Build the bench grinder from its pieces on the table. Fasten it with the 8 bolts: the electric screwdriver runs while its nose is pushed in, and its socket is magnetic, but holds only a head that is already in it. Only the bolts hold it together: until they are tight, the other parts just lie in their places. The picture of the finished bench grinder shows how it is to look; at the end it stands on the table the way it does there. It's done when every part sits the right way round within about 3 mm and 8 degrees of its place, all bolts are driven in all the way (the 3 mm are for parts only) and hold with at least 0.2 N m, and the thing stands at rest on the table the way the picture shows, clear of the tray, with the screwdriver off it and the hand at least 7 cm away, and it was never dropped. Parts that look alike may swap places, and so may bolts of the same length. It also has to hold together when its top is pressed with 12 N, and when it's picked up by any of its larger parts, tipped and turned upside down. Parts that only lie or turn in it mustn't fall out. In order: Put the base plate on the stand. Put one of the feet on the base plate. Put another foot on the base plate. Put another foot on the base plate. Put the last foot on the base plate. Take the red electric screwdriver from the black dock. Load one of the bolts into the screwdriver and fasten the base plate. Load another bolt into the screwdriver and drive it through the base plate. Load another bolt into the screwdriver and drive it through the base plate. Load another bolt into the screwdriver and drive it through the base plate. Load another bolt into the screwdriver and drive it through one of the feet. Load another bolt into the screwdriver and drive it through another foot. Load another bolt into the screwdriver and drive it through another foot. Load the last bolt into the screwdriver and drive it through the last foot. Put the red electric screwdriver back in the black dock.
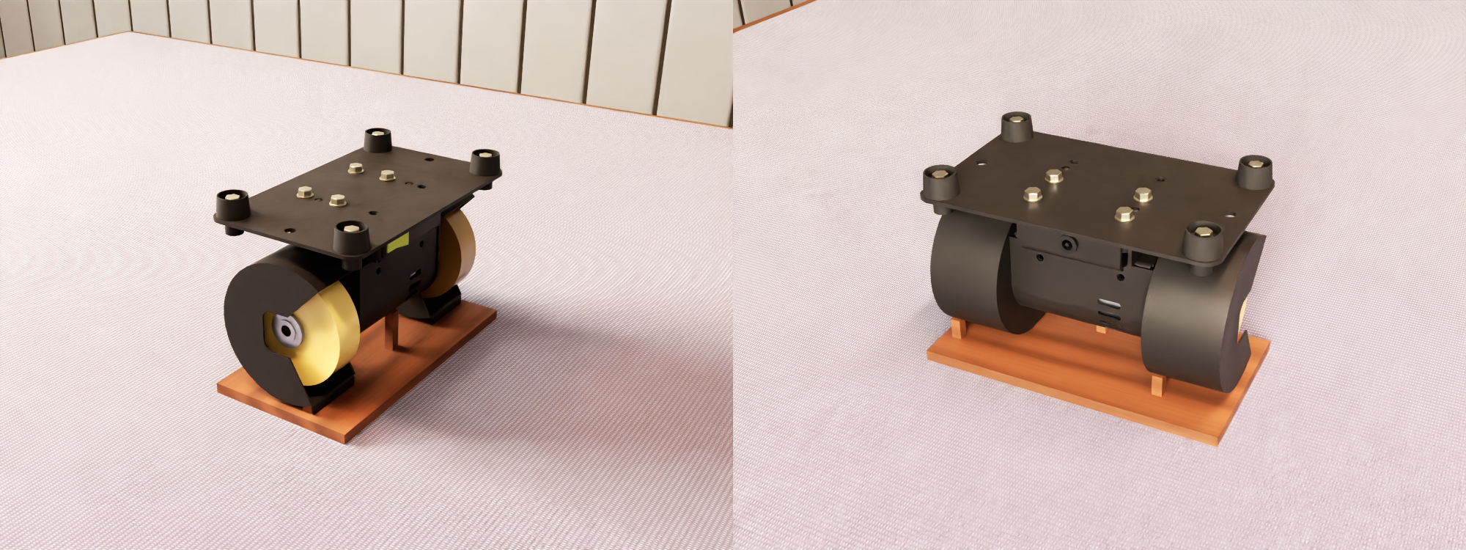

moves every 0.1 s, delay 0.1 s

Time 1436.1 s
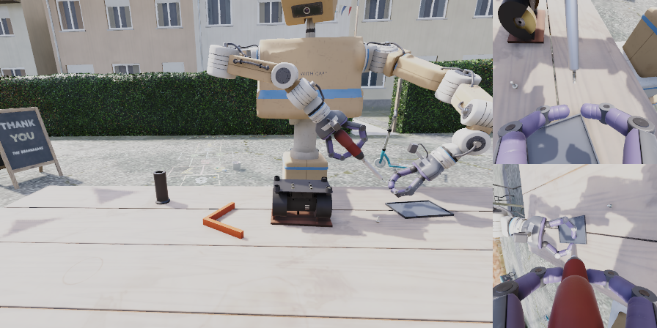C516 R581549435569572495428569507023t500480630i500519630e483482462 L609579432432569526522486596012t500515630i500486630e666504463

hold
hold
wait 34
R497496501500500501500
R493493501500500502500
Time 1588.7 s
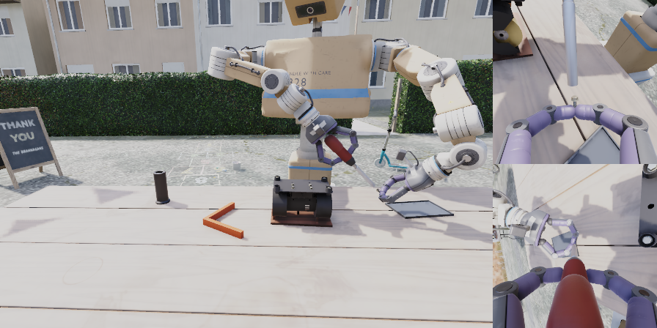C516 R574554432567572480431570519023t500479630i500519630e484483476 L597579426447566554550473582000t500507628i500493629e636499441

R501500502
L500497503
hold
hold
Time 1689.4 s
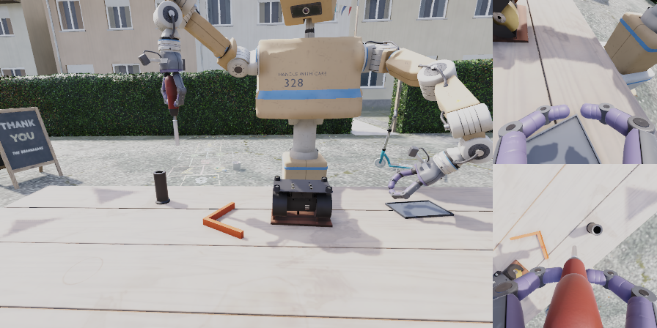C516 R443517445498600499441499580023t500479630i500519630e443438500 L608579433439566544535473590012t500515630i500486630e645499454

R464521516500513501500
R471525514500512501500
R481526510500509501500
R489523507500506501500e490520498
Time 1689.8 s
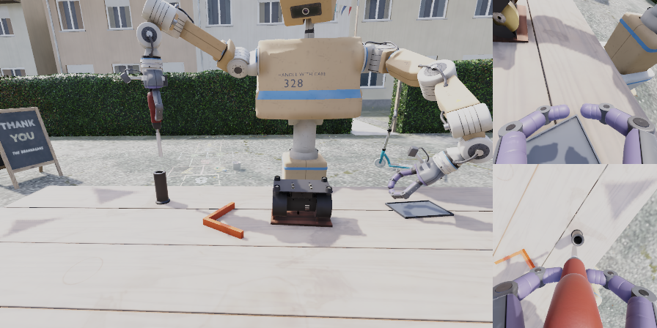C516 R430528451497600500455499590023t500479630i500519630e436446504 L608579433439566544535473590012t500515630i500486630e645499454

R495517505500504501500
R499511504
R502504502
R502499502
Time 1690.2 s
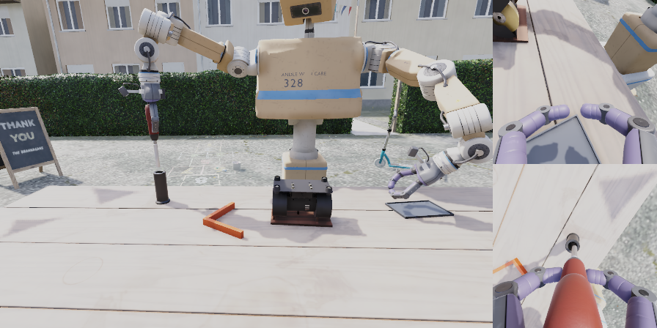C516 R428535452496600500459498591023t500479630i500519630e433450504 L608579433439566544535473590012t500515630i500486630e645499454

hold
hold
hold
Ri500479487
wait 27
R501499501
R502501501
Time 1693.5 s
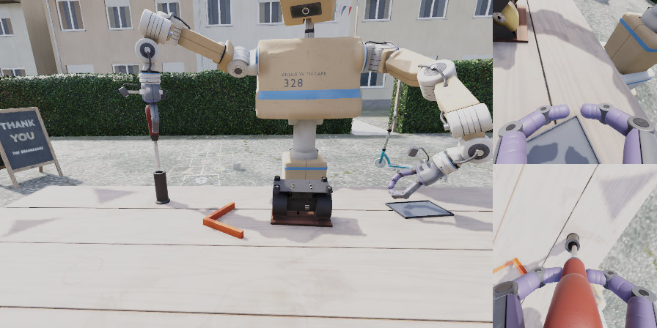C516 R428535452496600500459498591023t500479630i500519630e433450505 L608579433439566544535473590012t500515630i500486630e645499454

R503505501499500500500
R503512500
R503520499499500500500e497517494
R503525499
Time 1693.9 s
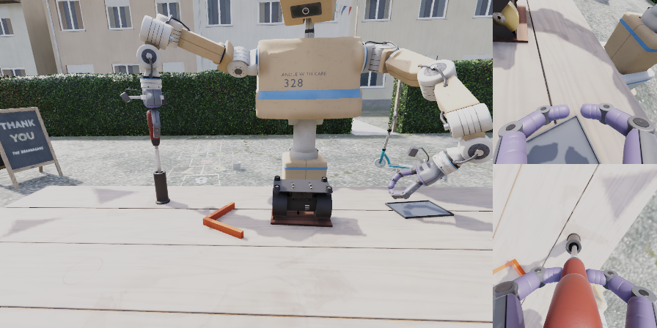C516 R429541452496600499459499591023t500479630i500519630e432455504 L608579433439566544535473590012t500515630i500486630e645499454

R502529500e497522493
R502531501
R501530502e498521494
R501524501
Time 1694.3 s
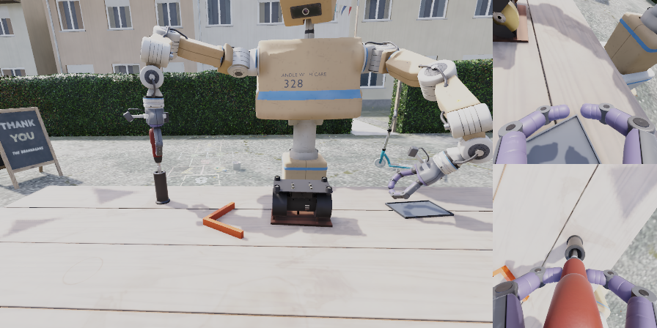C516 R429556451497600499459499591023t500479630i500519630e430464502 L608579433439566544535473590012t500515630i500486630e645499454

R501519501e500516495
R502511501
R501506502
R501502502e499506499
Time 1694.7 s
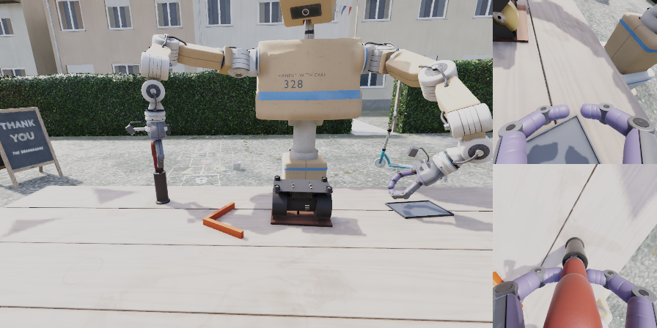C516 R429562452496600499459499591023t500479630i500519630e430469501 L608579433439566544535473590012t500515630i500486630e645499454

R501501502
hold
R501498501
hold
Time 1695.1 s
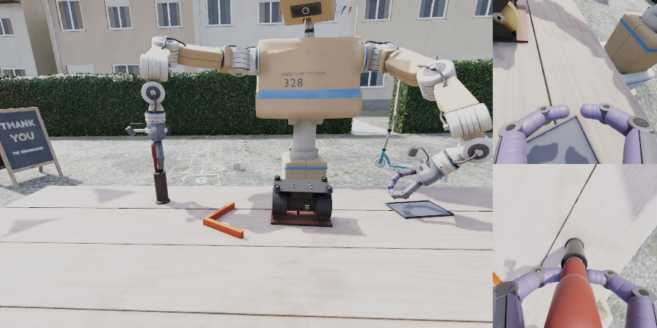C516 R429563452496600499459499591023t500479630i500519629e430470501 L608579433439566544535473590012t500515630i500486630e644499454

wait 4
R501499501t500508496i500487494
Rt500501500i500498500
Rt500498500i500501500
Ri500501500
hold
hold
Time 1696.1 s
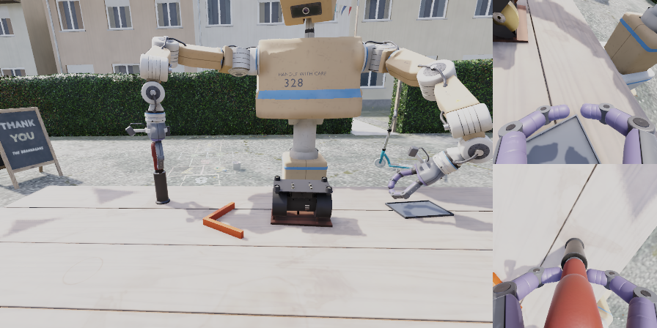C516 R429563452496600499459500591027t500477630i500521630e430470501 L608579433439566544535473590012t500515630i500486630e644499454

Rt500494501i500507500
Rt500493501i500508500
Rt500495500i500508501
Rt500499500i500503501
Rt500501499
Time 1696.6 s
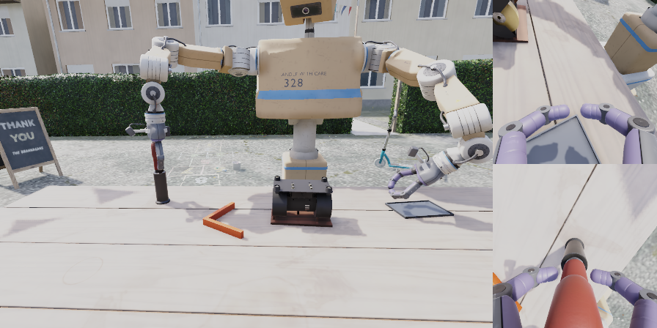C516 R429563452497600499459500591041t500471631i500528630e430470501 L608579433439566544535473590012t500515630i500486630e644499454

Ri500499500
R501496501t500496500i500503500
R502492502t500496500
R503485502i500504500
R503475502
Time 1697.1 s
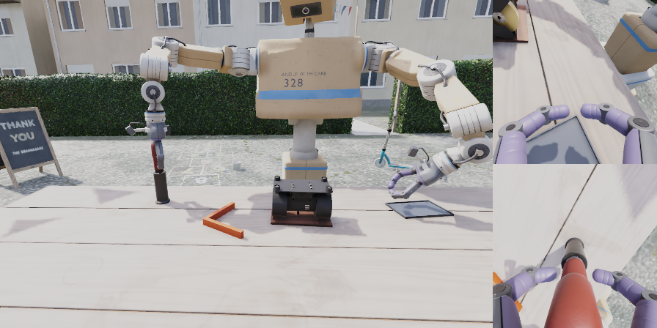C516 R429562452496600499459500591046t500468630i500530631e429469502 L608579433439566544535473590012t500515630i500486630e644499454

R503466502
R503458502
R502456501e505477500
R502461501
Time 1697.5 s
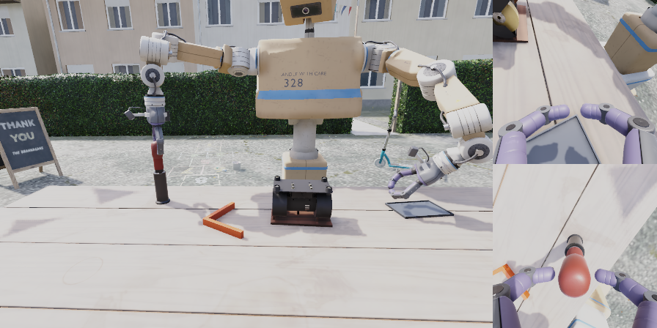C516 R430546452497600498459500591048t500468630i500532631e429462505 L608579433439566544535473590012t500515630i500486630e645499454

R501471502e507481497
R501482501
R501488501
R502494501
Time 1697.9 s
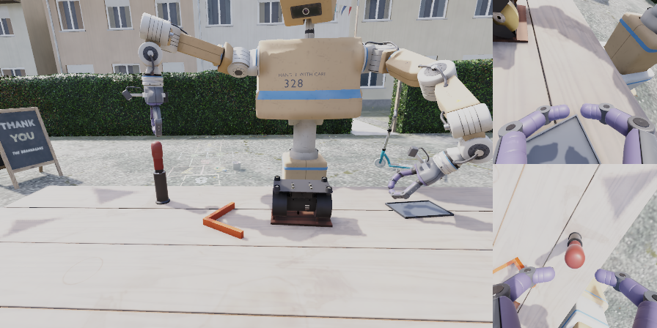C516 R430536452497600499459500591048t500468630i500532631e431456505 L608579433439566544535473590012t500515630i500486630e645499454

hold
hold
hold
hold
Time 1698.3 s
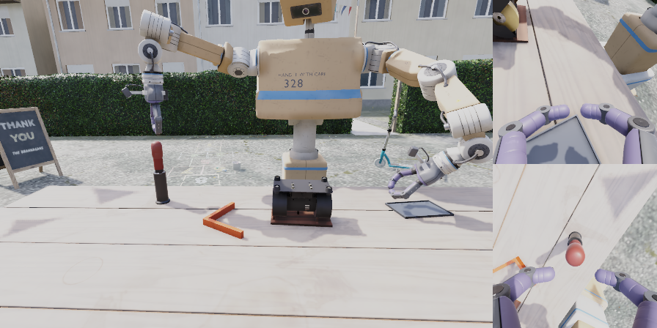C516 R430535452497600499459500591048t500468630i500532631e431456505 L608579433439566544535473590012t500515630i500486630e645499454

hold
hold
hold
hold
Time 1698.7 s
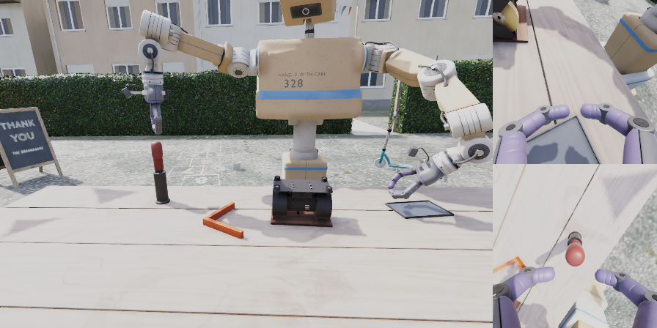C516 R430535452497600499459500591048t500468630i500532631e431456505 L608579433439566544535473590012t500515630i500486630e645499454

hold
hold
hold
hold
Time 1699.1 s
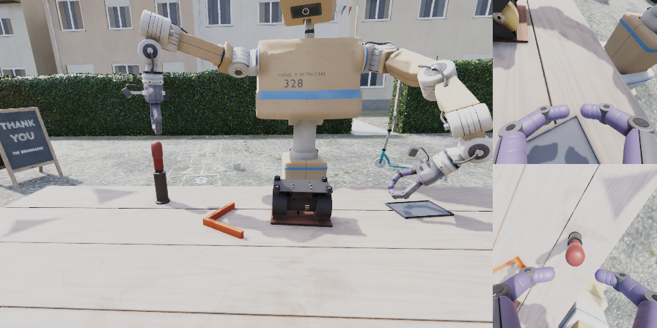C516 R430535452497600499459500591048t500468630i500532631e431456505 L608579433439566544535473590012t500515630i500486630e645499454

done
